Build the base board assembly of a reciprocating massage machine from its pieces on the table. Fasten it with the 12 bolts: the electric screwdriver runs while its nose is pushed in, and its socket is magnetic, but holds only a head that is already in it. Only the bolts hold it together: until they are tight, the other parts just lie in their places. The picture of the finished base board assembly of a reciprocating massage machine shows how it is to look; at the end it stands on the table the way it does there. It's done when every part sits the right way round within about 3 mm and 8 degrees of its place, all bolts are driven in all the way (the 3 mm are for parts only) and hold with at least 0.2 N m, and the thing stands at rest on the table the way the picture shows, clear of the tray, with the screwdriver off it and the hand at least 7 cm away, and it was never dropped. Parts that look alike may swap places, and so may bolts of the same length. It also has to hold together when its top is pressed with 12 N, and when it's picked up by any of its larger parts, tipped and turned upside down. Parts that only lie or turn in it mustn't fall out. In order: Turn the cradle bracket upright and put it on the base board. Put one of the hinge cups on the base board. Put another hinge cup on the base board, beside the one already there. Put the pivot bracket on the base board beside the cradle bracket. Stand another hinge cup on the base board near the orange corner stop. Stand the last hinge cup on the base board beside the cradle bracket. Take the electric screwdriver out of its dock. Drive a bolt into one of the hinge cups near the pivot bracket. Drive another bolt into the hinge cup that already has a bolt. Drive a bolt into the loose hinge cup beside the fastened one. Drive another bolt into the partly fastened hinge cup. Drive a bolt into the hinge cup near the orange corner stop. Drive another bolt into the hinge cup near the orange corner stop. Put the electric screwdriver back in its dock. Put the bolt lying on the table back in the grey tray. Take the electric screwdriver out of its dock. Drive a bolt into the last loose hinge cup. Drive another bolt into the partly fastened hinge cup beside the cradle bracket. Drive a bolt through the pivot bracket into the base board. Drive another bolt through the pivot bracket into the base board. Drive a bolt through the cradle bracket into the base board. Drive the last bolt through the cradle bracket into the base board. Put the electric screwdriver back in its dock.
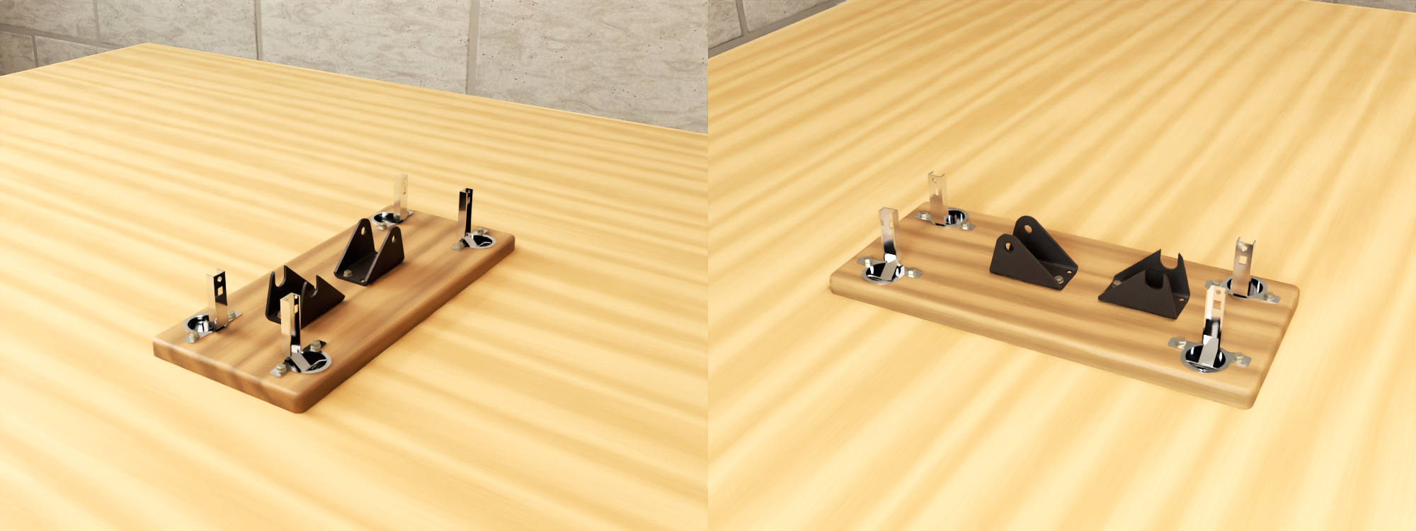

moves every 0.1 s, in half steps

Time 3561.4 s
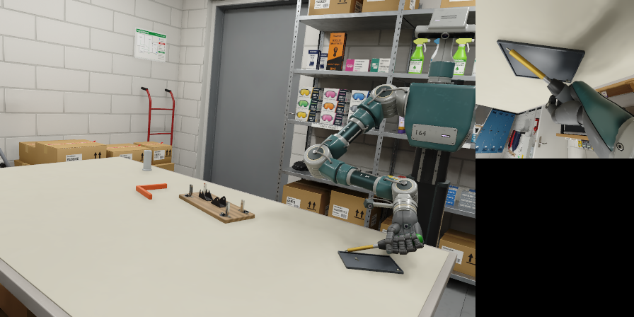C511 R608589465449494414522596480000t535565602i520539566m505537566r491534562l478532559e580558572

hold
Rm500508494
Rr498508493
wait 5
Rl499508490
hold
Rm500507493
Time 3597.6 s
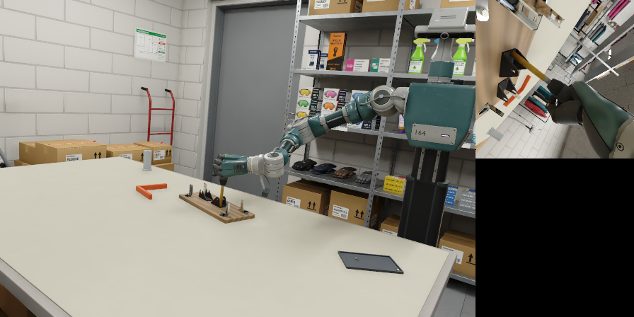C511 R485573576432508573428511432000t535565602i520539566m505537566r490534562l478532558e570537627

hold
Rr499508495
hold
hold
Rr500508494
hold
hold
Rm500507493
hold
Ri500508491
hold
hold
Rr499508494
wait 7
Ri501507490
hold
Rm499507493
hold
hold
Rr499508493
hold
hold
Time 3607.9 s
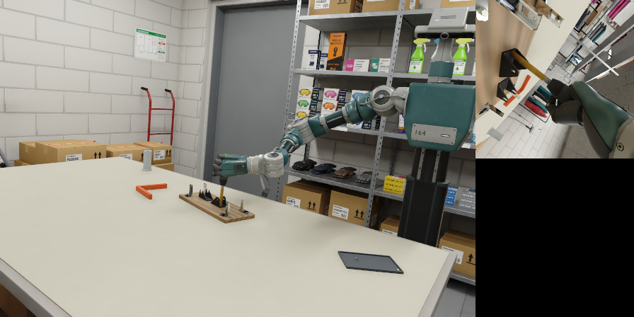C511 R485573576433508573428511432000t535565602i520539566m505538566r490534562l478532559e570537627

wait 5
Rr499508494
hold
hold
hold
Rl500507490
Rm500508493
hold
Rr500508493
hold
hold
hold
Rr499508495
hold
hold
hold
hold
Rr499509496
R504504500
R506498498r498509496
R507494495506500504500
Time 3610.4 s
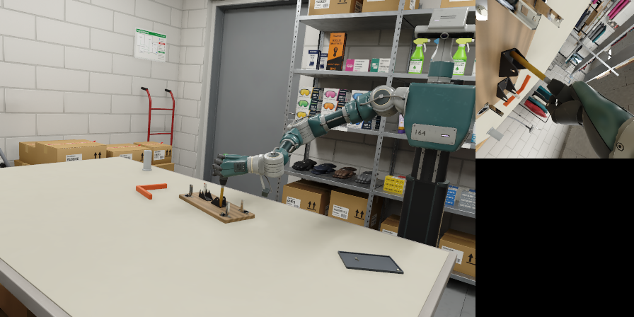C511 R486572576433508573428511432000t535565602i520539566m505538566r491534562l478532558e570537627

R514492487514500512500m500508494
R526492478521500519500
R531492471525500524500
R534492468528500525500r499508494
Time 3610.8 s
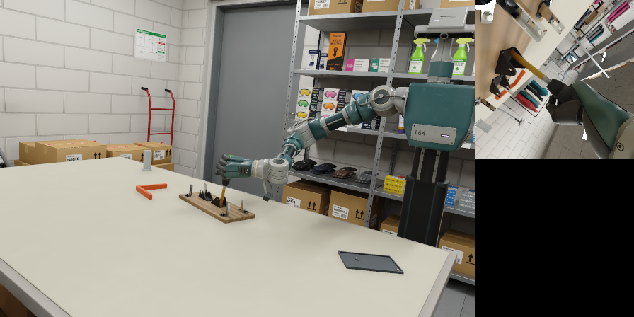C511 R489570571433491573426511433000t535565602i520539566m506538567r490534562l478532559e571542623

R532492469528500525500
R531492471525500522500m500507493
R522480480515500515500
R513464490508498508500
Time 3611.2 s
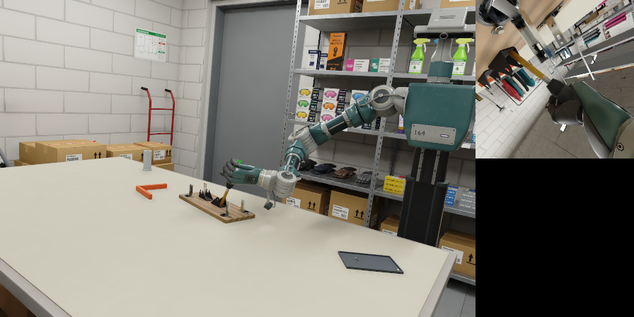C511 R495567565436469570425511435000t535565602i520539566m506538566r490534562l478532558e572546618

R506450498503496501500i501508491
R500440500501496497500
R509444492498496496500e485468517
R526458480498494494500
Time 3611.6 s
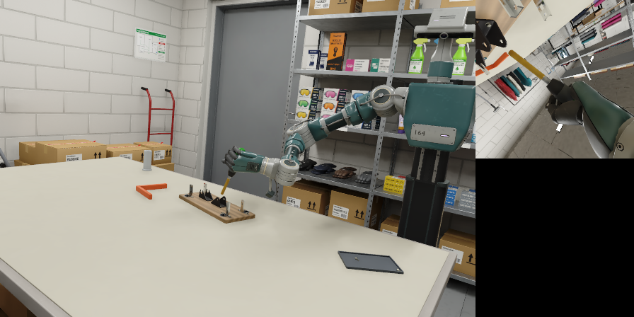C511 R496556564433469568427512433000t535565602i520539566m506538566r490534562l478532558e570541621

R549474462497492493500r500508494
R567490448497490493500
R578502439497490493500
R580504438497490493500r499508493
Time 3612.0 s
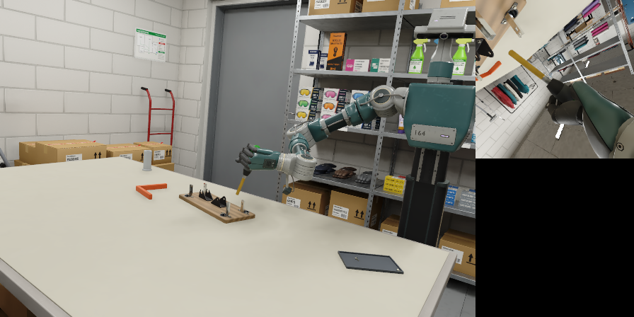C511 R509554554427474563432515428000t535565602i520539566m506538566r491534562l478532558e570543619

R578504439497490493500
R578504439496488491500l500508491e510530463
R579504436494488492500
R582504437495490493500
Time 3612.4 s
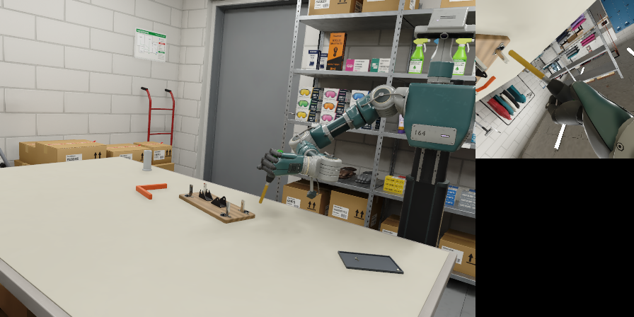C511 R525555539420481557440517422000t535565602i520539567m506538566r491534561l478533559e573551611

R580506438497490493500
R580506438497488493500r498508495
R580506438495488493500i500507490e520530446
R580506438495490493500
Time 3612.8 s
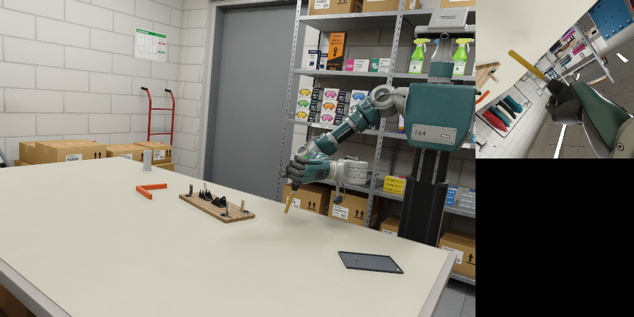C511 R542557525415486550448518416000t535565602i520539567m506538566r490534561l478533559e578559599

R579506436495490493500e544542444
R579506436495488493500m499507493
R580506438494488492500e563546449
R578506439495488493500r499509496e567544448
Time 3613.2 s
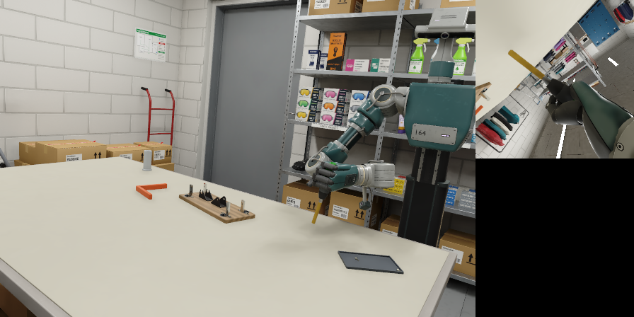C511 R559559511410493543456517412000t535565602i520539566m505538566r490534561l478533559e589568587

R580508438497488493500
R581508435495488493500
R579508436495488493500
R579508436495488493500
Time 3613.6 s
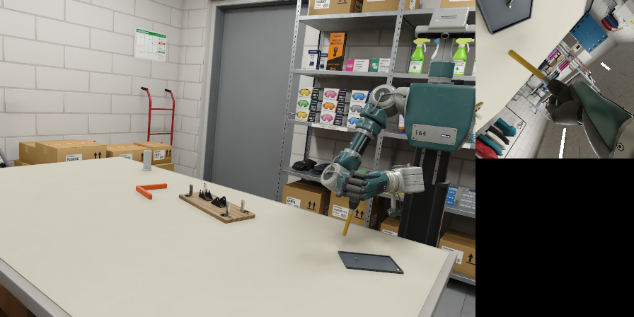C511 R576561496406498535465516408000t535565602i520539566m505538566r490534562l478533559e601574575

R579508436495488493500
R581508435493488494500r499508494e544500444
R578510439493488494500l500507490
R570512444495488493500
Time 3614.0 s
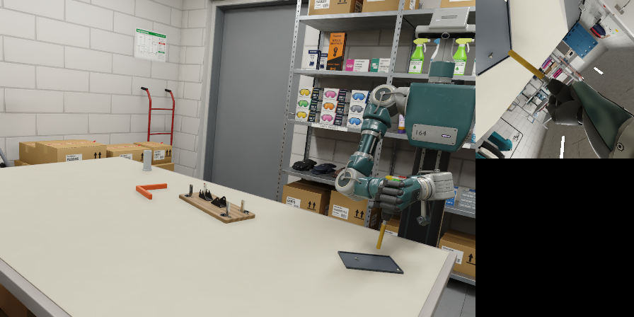C511 R593564482404503527474514405000t535565602i520539566m505538566r490534562l478533559e611574563

R552520458495488493500
R531528476495490493500
R512530493496494495500m500508494
R504522498497496497500
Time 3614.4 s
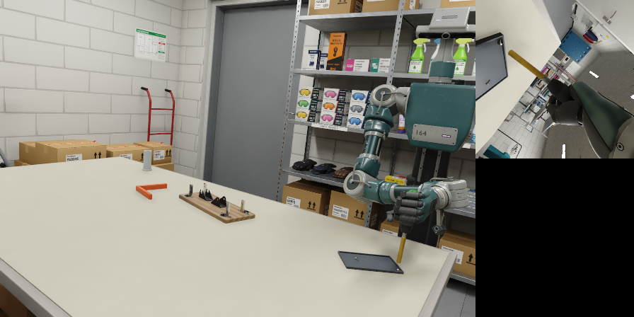C511 R600569475402507521480512403000t535565602i520539566m505537566r490534562l478532558e616575560

R501512502i501507491
R501504502
Rr499508494
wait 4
Rr499508493
hold
Rm500507493
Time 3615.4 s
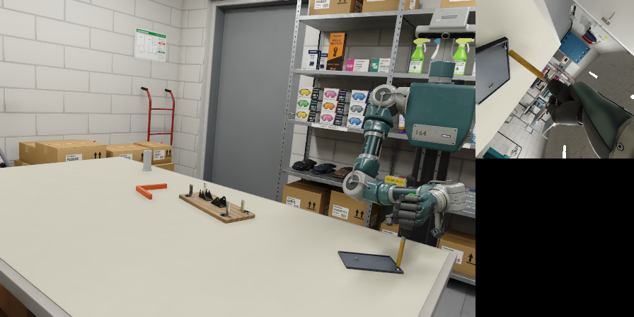C511 R600571475402508520481511402000t535565602i520539566m505538567r491534561l478532558e616575561

hold
hold
Rr499508495
hold
hold
Rl501508491
hold
Rr499509496
hold
hold
hold
Ri500508491m499508493l500507491
hold
hold
Rr499508494
hold
Rl500507491
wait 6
Rm500508494
Ri501507490r499507493
hold
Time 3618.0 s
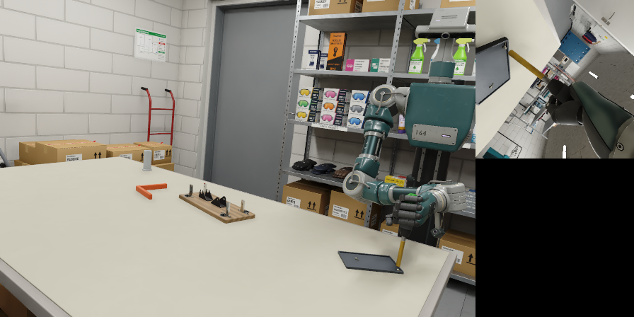C511 R600571475402508520481511402000t535565602i520539566m505538567r491534561l478533558e616575561

hold
hold
Rr499508495
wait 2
Rm500507493
hold
Rr499508496
hold
Ri500507490
hold
Rr499508495
Rl499508492
Rm499508493
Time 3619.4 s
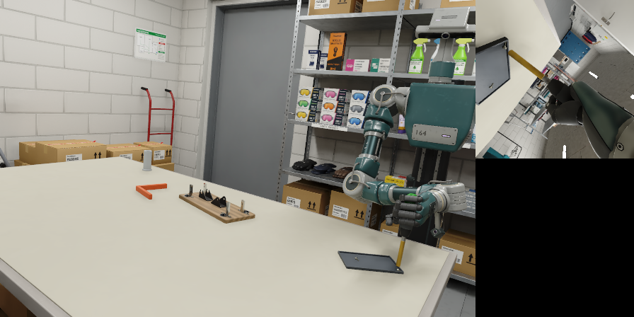C511 R600571475402508520481511402000t535565602i520539566m506538566r491534562l477533559e616575561

hold
hold
Rl500507491
hold
hold
Rr499508494
Ri500508491
hold
Rl501507491
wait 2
Rl500507490
hold
Ri501507490r499507493
Rm500508494
hold
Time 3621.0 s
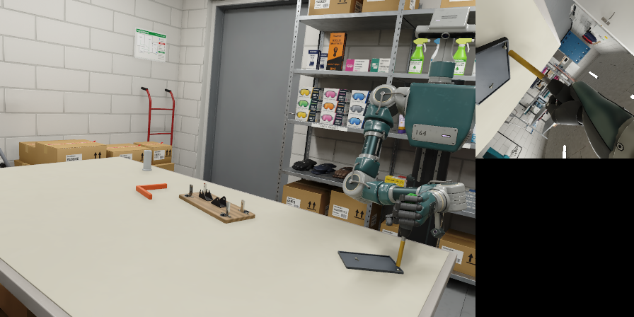C511 R600571475402508520481511402000t535565602i520539566m505538566r491534560l478533558e616575561

hold
Rr499508495
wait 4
Rr499508496
Rm500507493
hold
Rr499508495
Rr499508495
Rl501508491
Ri501508491
hold
hold
hold
Rr499508494
Rl500507491
hold
hold
Ri500508491
hold
hold
hold
Rm499508494
hold
Rl500507491
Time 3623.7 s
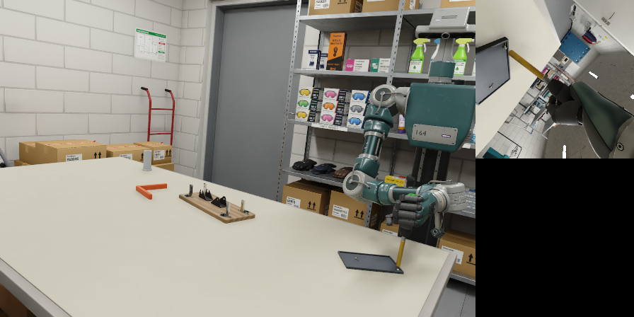C511 R600571475402508520481511402000t535565602i520539566m505538566r490534562l478533558e616575561

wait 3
Rr499507493
hold
hold
Ri501507490
Rm500507493
Rr499508495
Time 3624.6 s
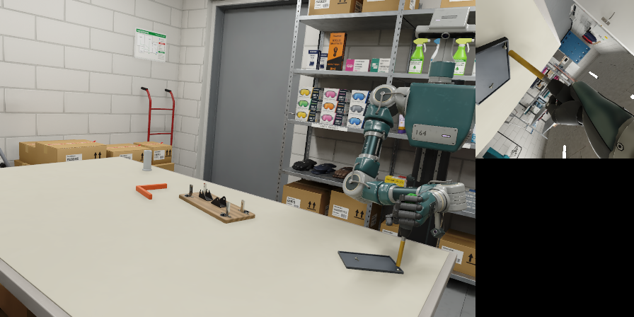C511 R600571475402508520481511402000t535565602i520539566m505538566r490534560l478533558e616575561

hold
hold
hold
Rr499509496
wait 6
Ri500508491l500508492
hold
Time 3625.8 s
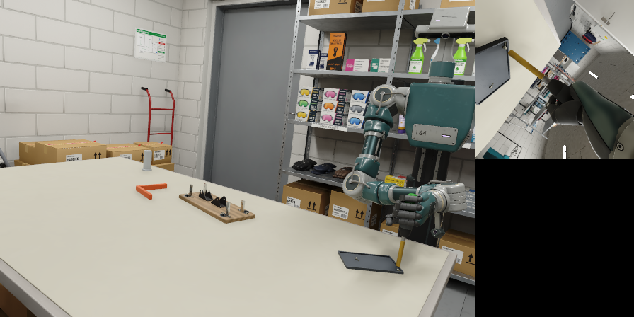C511 R600571475402508520481511402000t535565602i520539566m505538566r490534562l478533558e616575561

hold
Rr500508494
Rl500507491
hold
hold
Rr499507493
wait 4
Rr499508495
hold
hold
Ri501507490
Rm500508494
Rr498508496
Rl500507490
hold
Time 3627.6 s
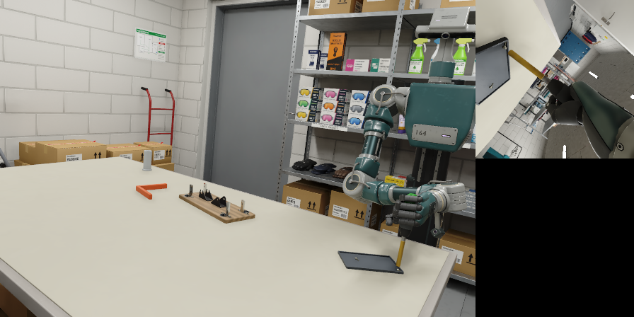C511 R600571475402508520481511402000t535565602i520539566m506538567r490534562l478533559e616575561

Rr499508495
hold
hold
hold
hold
Rm499507493
hold
Rr500508494
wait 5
Ri500508491
R503500501l501508491
R503504503499500498500
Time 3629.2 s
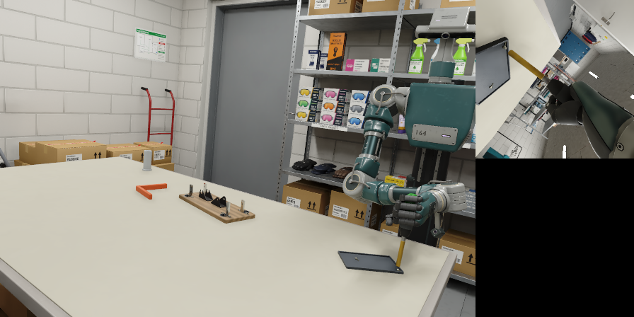C511 R600571475402508520481511402000t535565602i520539566m505538566r491534562l478533558e616575561

R503508503m500508494
R503510501499500498500
R503508501r499507494
R503506501
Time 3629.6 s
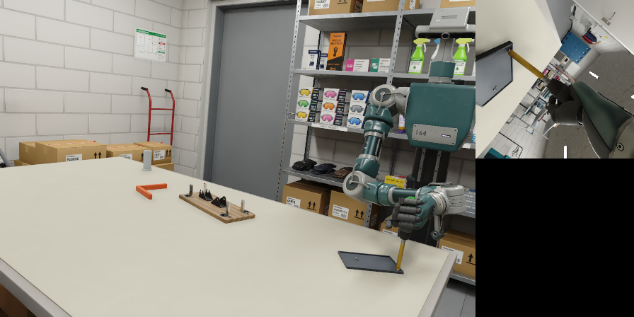C511 R600574476402509520481511402000t535565602i520539566m505538566r491534562l478533558e617576562

hold
Rl500507491
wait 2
Rm500507493
Rr498508495
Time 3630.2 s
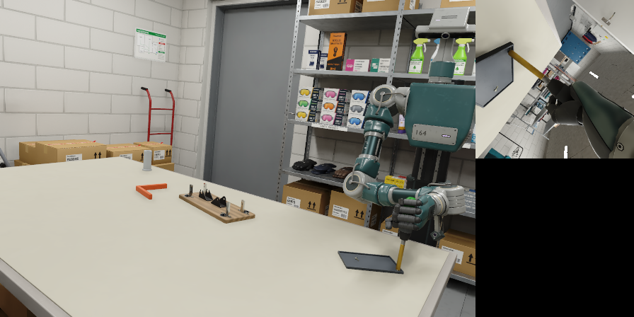C511 R600574476402509520481511402000t535565602i520539566m506538566r490534561l478533558e617576562

hold
hold
Rr499508495
hold
hold
Ri501507490
hold
Rl500507492
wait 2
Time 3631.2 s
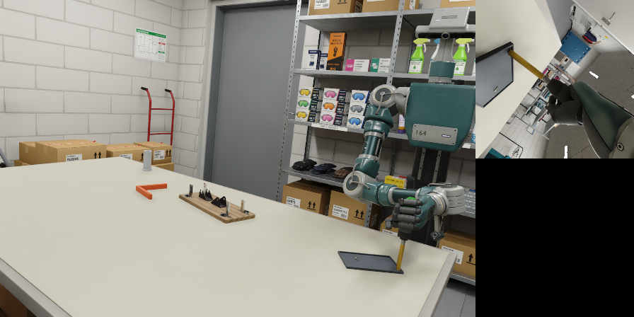C511 R600574476402509520481511402000t535565602i520539566m506538566r490534562l478533558e617576562

R503500501500496500500r500508494
R503500503500492500500
R501502506500484500500
R498502510500474500500
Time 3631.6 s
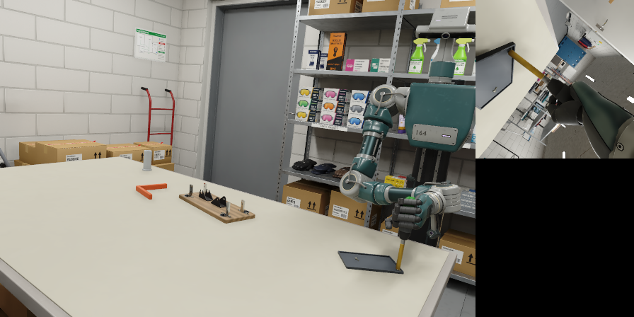C511 R600574476401509511490510401000t535565602i520539566m506538566r491534561l478533558e614576565

R497502514502468499500m499508494e447498553
R496502517502464499500
R498502516500462500500
R500502515501462502500
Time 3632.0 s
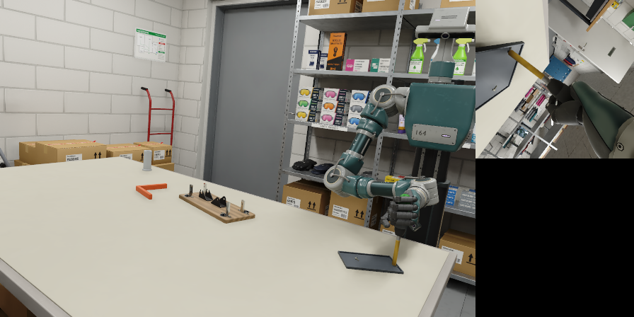C511 R599574478402510484517510402000t535565602i520539566m505538566r491534561l478533558e603575577

R500502515501462502500r499508495
R500502515501462502500
R502502514501462502500
R504500514501462502500m500507493
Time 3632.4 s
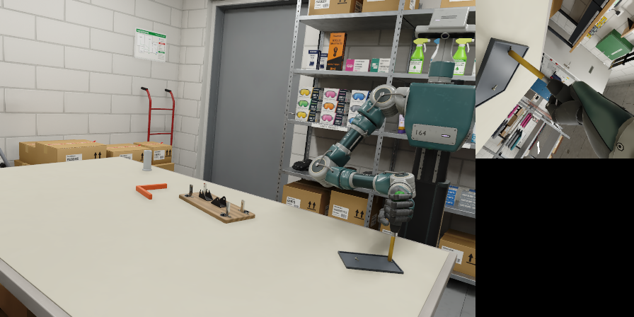C511 R600574480410510457544510411000t535565602i520539566m505538567r491534561l478533558e590570590

R506500515501464502500e443456546
R506500515501468502500
R505502513501476502500
R507502510500486500500i500508491r498508496
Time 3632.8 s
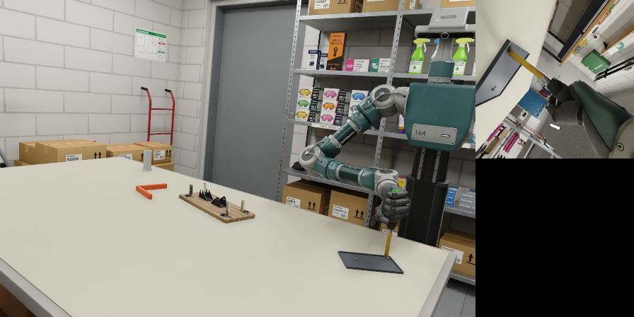C511 R601574482421510440561510421000t535565602i520539566m505538566r491534561l478533558e581562598

R508500508501492502500
R509500507l500507491
hold
R505498502500500500500r499508495
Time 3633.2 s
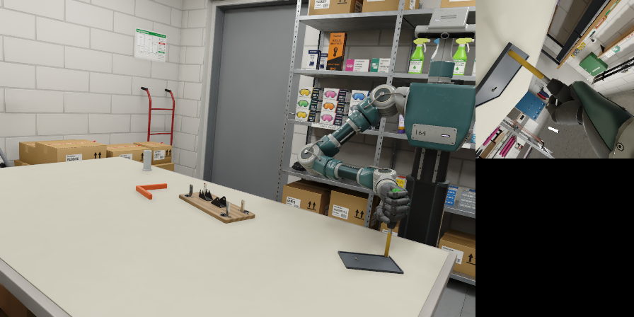C511 R602574483422509438563511423000t535565602i520539567m505538566r490534562l477533558e580561600

R505496502
R503494503
R501488502502502499500
R494482501504506494500
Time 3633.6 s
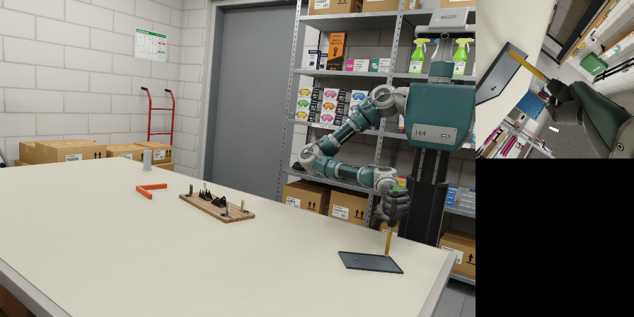C511 R602573484421510439562511422000t535565602i520539566m505538566r490534562l477533558e580561600

R486480497505510487500r500508494
R474484496510518478500
R465496495514524472500i501507490
R463512494517526469500
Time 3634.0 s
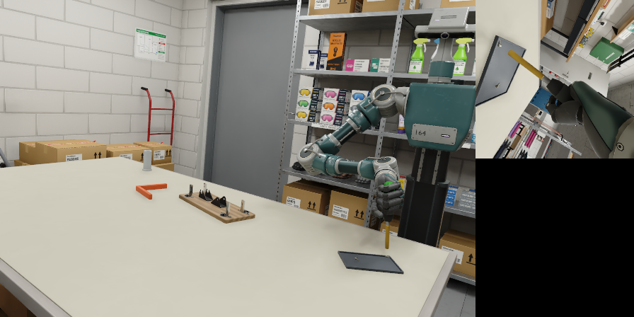C511 R595572483417529452552508415000t535565602i520539566m505538566r491534561l477533558e579560596

R462524497521528467500
R462528499523530468500
R464528498523528468500
R467530499523526468500
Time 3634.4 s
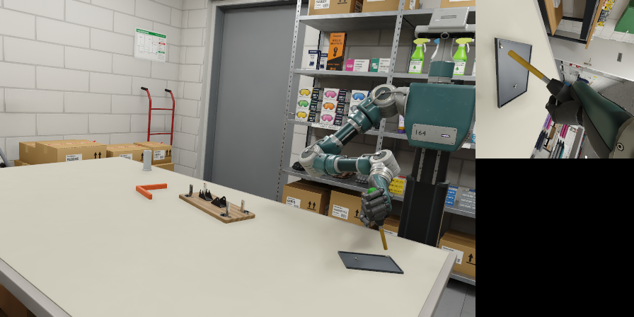C511 R586580484419555477535513407000t535565602i520539566m505538566r491534561l477533558e579560589

R470532500526526469500
R472534501529526470500
R475534502531524471500
R477536501531522471500r498508496e499490457
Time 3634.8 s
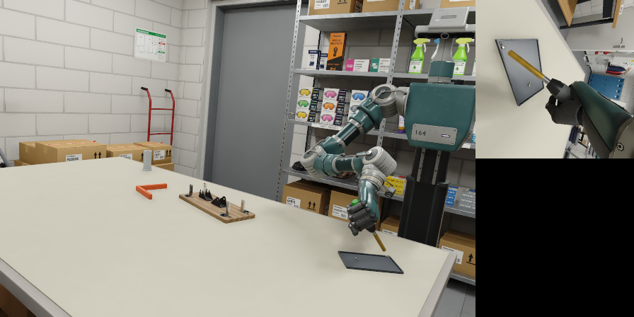C511 R580589485432573506522528406000t535565602i520539566m505538566r491534561l477533558e580560581

R481536502534520473500
R484536503534518473500
R486536504532516473500l501507490
R488538503529514477500
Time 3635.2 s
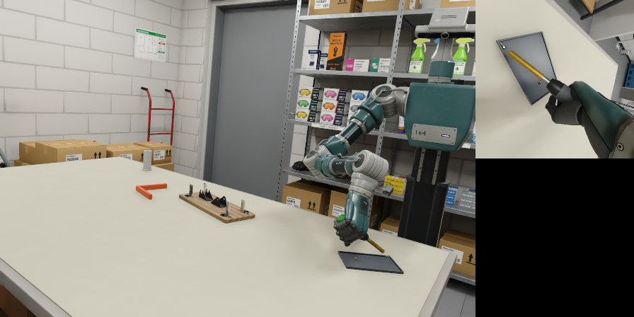C511 R576598487449580533517547413000t535565602i520539566m505538566r490534561l478533558e581558571

R494532502524510481500
R499522503517506489500
R501512502508504494500
R503504501
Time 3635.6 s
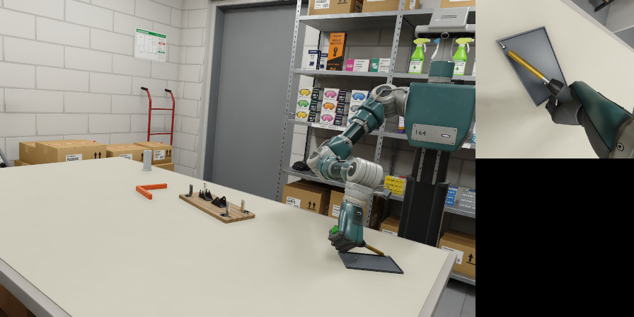C511 R576603487457579545517555419000t535565602i520539566m505538566r490534561l478533558e583558565

hold
Rl500507491
Ri500507490r499509496
hold
R503498501497500499500
hold
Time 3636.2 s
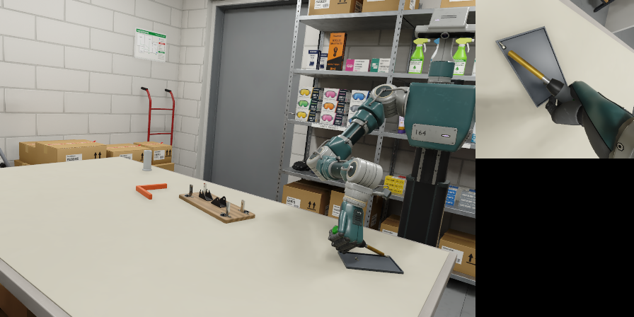C511 R576603487458579544517555418000t535565602i520539566m505538566r490534562l478533558e583558566

Rm500508493r500508495
R502498499
hold
Rr499508494
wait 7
Rl500508492
hold
hold
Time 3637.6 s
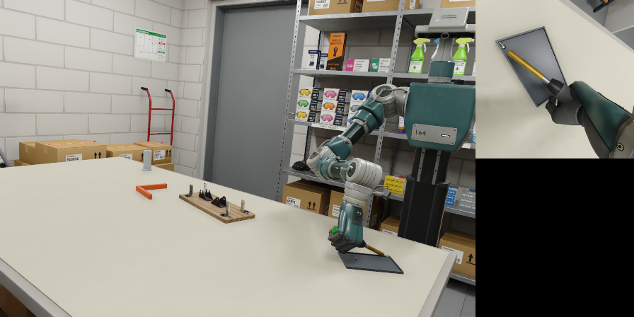C511 R576603487458579544517554418000t535565602i520539566m506538566r491534561l478533558e583558566

hold
hold
Rr498508496
hold
hold
hold
Rm500508494l501507491
hold
hold
hold
Rl500507491
Rr500508495
Rm500507493
hold
hold
hold
hold
Rl500507490
hold
hold
hold
Ri501507491
Rr498508495
hold
hold
hold
Rm499507493r499509496
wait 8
Rl501507491
Rm500508494
Rr500508494
hold
hold
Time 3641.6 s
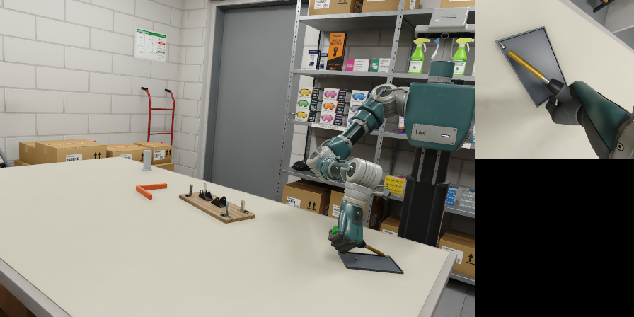C511 R576603487458579544517554418000t535565602i520539566m505538566r491534561l478533558e583558566

hold
Ri500507490
hold
hold
Rr498508495
Rl500507492
Rm500507493
hold
hold
hold
hold
hold
Rl500507491
hold
Rr499509496
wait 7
Rr500508494
hold
hold
hold
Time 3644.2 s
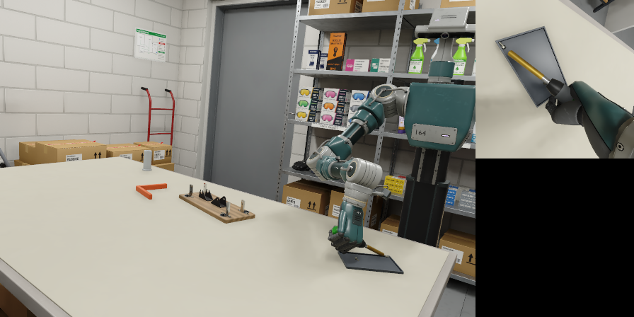C511 R576603487458579544517554418000t535565602i520539566m506538566r491534561l477533558e583558566

Rr499508494
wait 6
Rr498508495
hold
hold
hold
Rl501507491
Rr499508496
hold
hold
hold
Rr499508495
hold
Rl500507491
hold
hold
hold
Rr500508495
hold
hold
Rr499508494
hold
hold
hold
hold
Ri501507490
Rm499508494
hold
hold
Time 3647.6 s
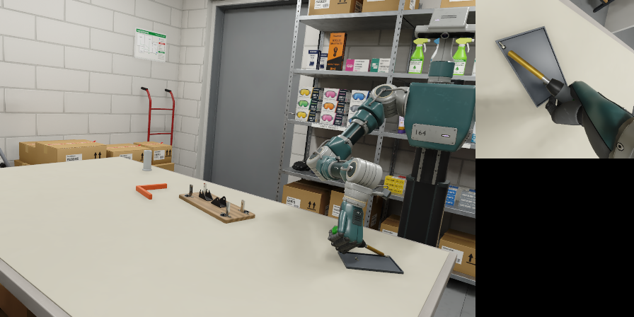C511 R576603487458579544517554418000t535565602i520539566m505538566r490534561l478533558e583558566

hold
hold
hold
hold
Rm500508493
hold
hold
hold
Rr498508496
hold
hold
hold
hold
hold
Rr500508494
Ri500508491
Rm500507493
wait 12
Ri501507490
Rm500508494
R504502498492496497500
